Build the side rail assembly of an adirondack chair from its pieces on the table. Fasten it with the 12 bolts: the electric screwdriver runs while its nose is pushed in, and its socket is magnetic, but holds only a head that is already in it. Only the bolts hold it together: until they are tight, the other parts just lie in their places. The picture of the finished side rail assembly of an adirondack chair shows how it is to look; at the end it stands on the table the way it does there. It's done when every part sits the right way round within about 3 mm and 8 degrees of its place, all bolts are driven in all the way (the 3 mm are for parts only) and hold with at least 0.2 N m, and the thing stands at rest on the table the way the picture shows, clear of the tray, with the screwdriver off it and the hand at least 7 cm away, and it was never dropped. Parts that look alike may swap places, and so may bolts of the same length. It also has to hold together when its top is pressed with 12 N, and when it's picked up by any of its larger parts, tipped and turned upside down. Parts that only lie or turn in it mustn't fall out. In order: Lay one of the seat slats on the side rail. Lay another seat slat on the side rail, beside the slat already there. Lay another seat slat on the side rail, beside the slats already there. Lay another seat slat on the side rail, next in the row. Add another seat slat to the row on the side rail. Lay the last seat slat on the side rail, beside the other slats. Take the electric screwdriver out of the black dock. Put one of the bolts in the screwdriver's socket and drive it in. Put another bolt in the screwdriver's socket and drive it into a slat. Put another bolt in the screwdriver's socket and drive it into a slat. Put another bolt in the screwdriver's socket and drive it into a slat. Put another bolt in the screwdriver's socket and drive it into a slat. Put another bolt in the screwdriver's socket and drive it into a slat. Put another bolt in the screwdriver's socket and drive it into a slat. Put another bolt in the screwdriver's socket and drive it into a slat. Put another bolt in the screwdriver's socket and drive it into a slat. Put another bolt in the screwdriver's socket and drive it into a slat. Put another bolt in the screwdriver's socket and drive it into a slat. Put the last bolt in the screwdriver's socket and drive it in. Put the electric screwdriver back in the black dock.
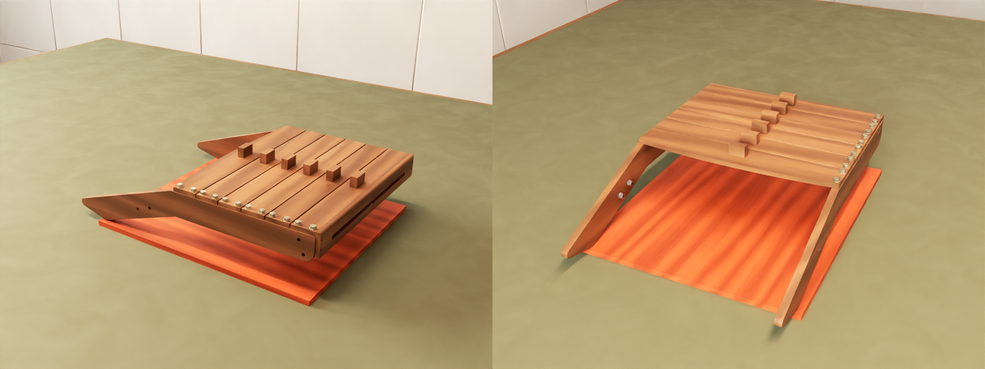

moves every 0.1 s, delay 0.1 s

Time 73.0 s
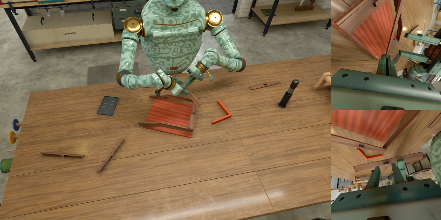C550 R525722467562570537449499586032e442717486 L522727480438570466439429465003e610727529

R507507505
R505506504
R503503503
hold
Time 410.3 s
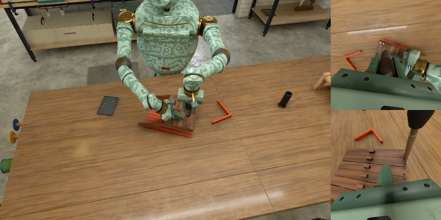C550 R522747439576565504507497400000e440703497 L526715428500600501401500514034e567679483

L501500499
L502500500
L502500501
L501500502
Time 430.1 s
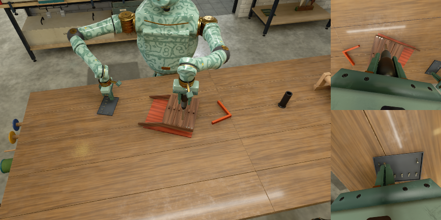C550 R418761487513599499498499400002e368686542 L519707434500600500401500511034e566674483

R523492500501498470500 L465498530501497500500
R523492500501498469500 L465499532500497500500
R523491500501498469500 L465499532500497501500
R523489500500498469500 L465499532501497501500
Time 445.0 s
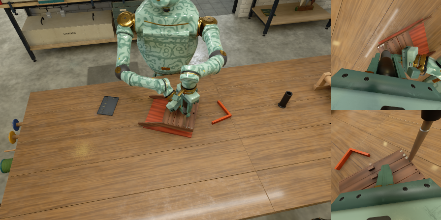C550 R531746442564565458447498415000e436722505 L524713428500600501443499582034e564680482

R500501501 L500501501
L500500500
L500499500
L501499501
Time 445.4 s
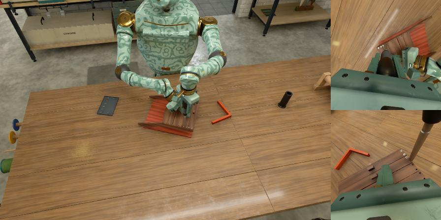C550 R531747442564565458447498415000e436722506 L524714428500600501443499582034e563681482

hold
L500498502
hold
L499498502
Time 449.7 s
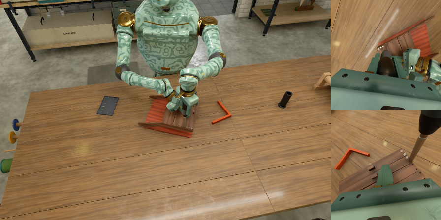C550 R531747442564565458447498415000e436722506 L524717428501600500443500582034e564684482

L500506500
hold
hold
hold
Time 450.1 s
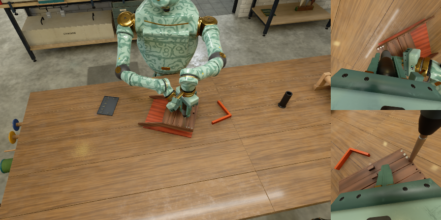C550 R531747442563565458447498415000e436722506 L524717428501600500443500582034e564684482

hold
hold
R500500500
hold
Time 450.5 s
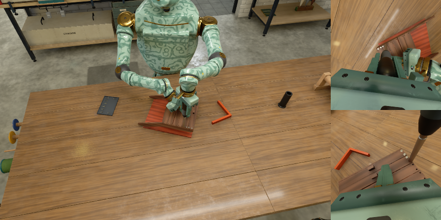C550 R531747442563565458447498415000e436722506 L524717428501600500443500582034e564684482

L500506500
hold
hold
L500505500
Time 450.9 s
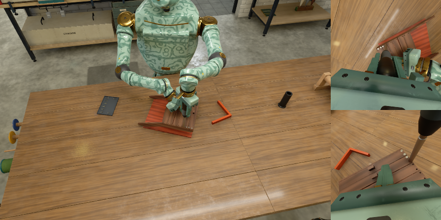C550 R531747442564565458447498415000e436722506 L524717428501600500443500582034e564684482

hold
hold
hold
hold
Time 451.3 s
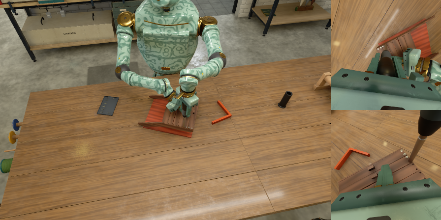C550 R531747442563565458447498415000e436722506 L524718428501600500443500582034e564684482

L500505500
hold
hold
hold
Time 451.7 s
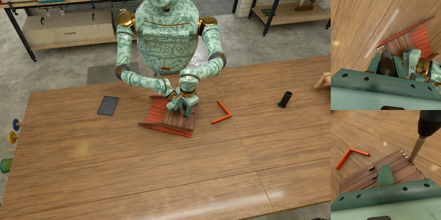C550 R531747442563565458447498415000e436722506 L524718428501600500442500582034e564684482

hold
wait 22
L500504500
L500501500
R500501500 L500498501
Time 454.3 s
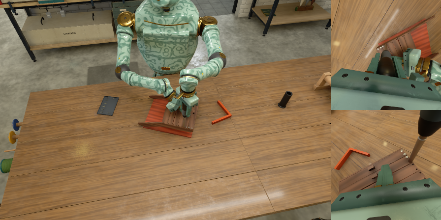C550 R531747442563565458447498415000e436722506 L524718428501600500443500582034e564684482

L500496501
R500501500500500501500 L500494501
L500492501
R499500502 L500488501
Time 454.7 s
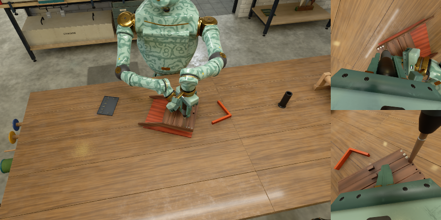C550 R531747441563565458447497415000e436722505 L524716428501600501443500582034e564683482

R497491504 L499485501
R493480505 L499483501
R481477507 L499483501
R468480509 L500484501
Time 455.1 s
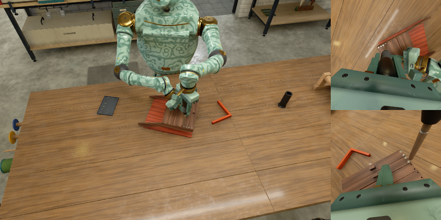C550 R529743443563565458447497415000e433721505 L524711428501600501443500582034e563679482

R459488510500499501500 L500490501
R453497510501499502500
R451501510501499503500
R451501510501498503500
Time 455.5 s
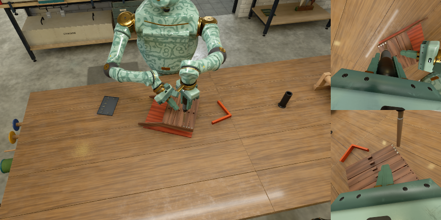C550 R512738447562566458447496415000e417719507 L524707428501600500443500582034e562676482

R451501511501498504500e463496519 L500498501
R451501513501498505500
R450502513502498506500
R450502512502498507500
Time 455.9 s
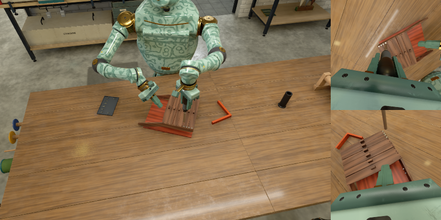C550 R490738451559570460449494414000e400717515 L524706428501600500443500582034e562676482

R450501511502497507500
R450501511503497508500
R449501511503497509500
R449500511503496510500
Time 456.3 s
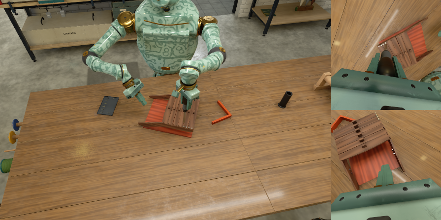C550 R468739456552577464453491412000e386710524 L524707428501600500443500582034e562676482

R449501511504496510500
R449503511505496511500
R450504511505495512500
R450505511505495513506
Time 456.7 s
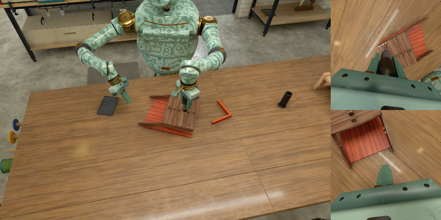C550 R446740461541586471459489409000e376702532 L524707428501600500443500582034e562676482

R450510511506494515500
R450516512507494516506
R451522511508494516500
R453526511508493516503
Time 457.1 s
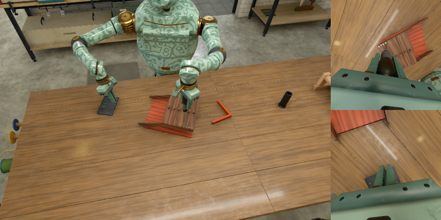C550 R424744466524595482470490405006e371695538 L524707428501600500443500582034e562676482

R459525510508493515500
R465522509507494513500
R475516507505496510500
R484510505504497507500
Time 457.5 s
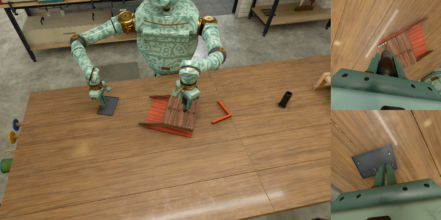C550 R406755470504600495481496402008e371694538 L524707428501600500443500582034e562676482

R492505503
R497501501500500502505
hold
R500499501500500500497
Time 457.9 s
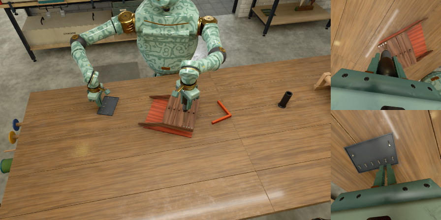C550 R401758472498600498483498401013e371694538 L524707428501600500443500582034e562676482

hold
hold
hold
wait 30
R501505500
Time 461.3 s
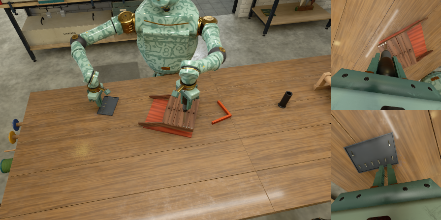C550 R401758472498600498483498401010e371694538 L524707428501600500443500582034e562676482

R501513500500501500500
R500517500
R500516500
R500512500
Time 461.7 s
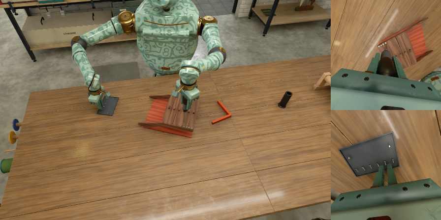C550 R401764471498600499482498402010e372696537 L524707428501600500443500582034e562676482

R500509501
R500505501
R500502501
hold
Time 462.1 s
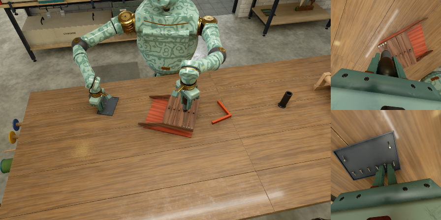C550 R401768471498600498483498402010e372698537 L524707428501600500443500582034e562676482

hold
hold
hold
R500500501
R500500501500501500500
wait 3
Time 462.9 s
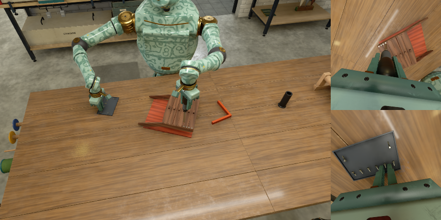C550 R401768471498600499482498402010e372698537 L524707428501600500443500582034e562676482

hold
hold
R500499501
hold
hold
R500498500
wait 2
R500500501500500500497
hold
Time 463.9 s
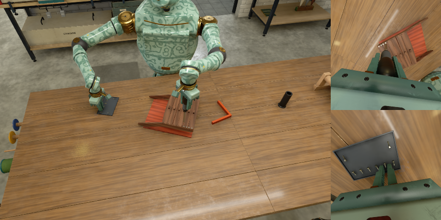C550 R401767471498600498482498402010e372698537 L524707428501600500443500582034e562676482

hold
R500499500500500500497
hold
hold
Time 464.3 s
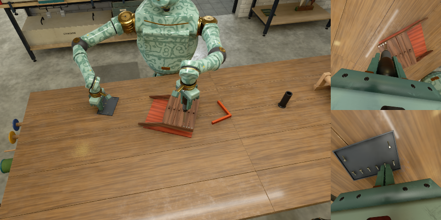C550 R401767471498600499482498402001e372698537 L524707428501600500443500582034e562676482

hold
hold
R500499501499500500508
hold
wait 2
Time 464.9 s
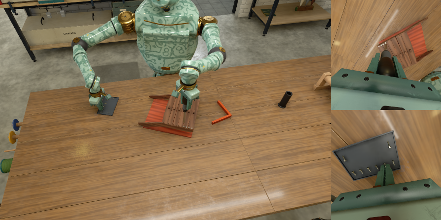C550 R401767471498600498482498402002e372698537 L524707428501600500443500582034e562676482

R500499501500500500508
hold
R500493501 L497499504500499500500
R500485501 L492499509500496500500
R505479502501499494500 L485498516500493500500
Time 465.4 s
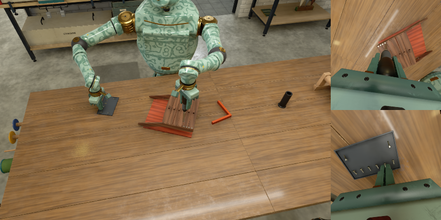C550 R401765471498600498482498402002e372697538 L523707429501600501442500581034e562676482

R512477504501497487500 L478497521500490500500
R518476506501496480500 L472498526500488500500
R522474507501496475500 L468499529500487500500
R526477508501495472500 L467499531501486500500
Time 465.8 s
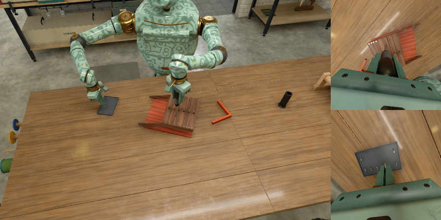C550 R407755473521598499486502401002e370695540 L512707439501600500429501571034e563675482

R528482509500495470500 L467498532501485501500
R531488511500495469500 L467498532500485501500
R533493513499496470500 L466498532500486500500
R534494513499496470500 L466498532500486500500
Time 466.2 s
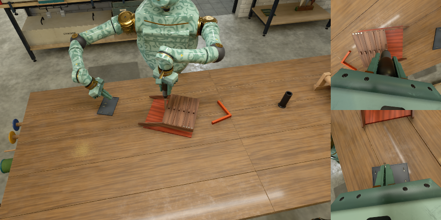C550 R420748477560580503496506400002e368697545 L497707453500600501415500553034e560671483

R534494513498497470500 L466497532500485500500
R533496513498497470500 L467497531500485500500
R531498513498498470500 L467498532500486500500
R529501511498499471500 L468498532500486501500
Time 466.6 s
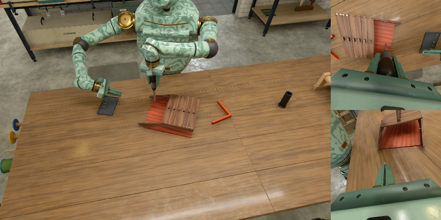C550 R435746483589546505504503400002e369704549 L482706467501600501405501532034e551666484

R529505510497499473500 L468499531500486501500
R529506508498499480500 L468499530500486500500
R530505507499500489500 L467499531500485500500
R527503506499500495500 L468498531500486500500
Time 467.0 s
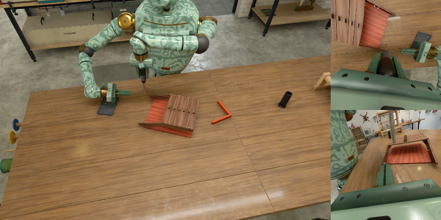C550 R448748486599513505506499400002e374716549 L466707481501600501401501511034e539661488

R522502504 L470497528500487501500
R513501502 L478501521500491501500
L488507512500495500500
L495507505
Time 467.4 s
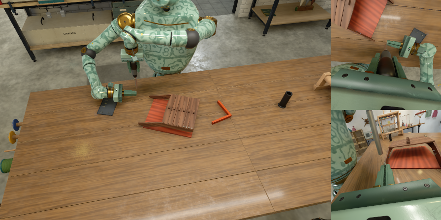C550 R456748488599510505506498400002e377721549 L455707492500600501400500494034e528658493

R501499500 L498502502500499501500
L500499501
L501499501500500500500
hold
